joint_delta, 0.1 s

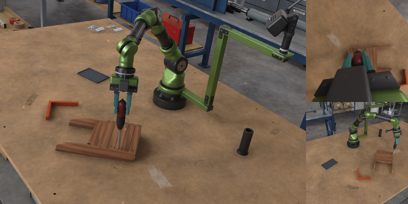R joints 2 34 42 72 -41 79 -38, 480 243 991, 17 21 -96, 79 -61 0, 31. Camera 1159 1131 1696, -59 -63 -51, -77 62 11

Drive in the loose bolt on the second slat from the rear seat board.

R502503500507502489504469
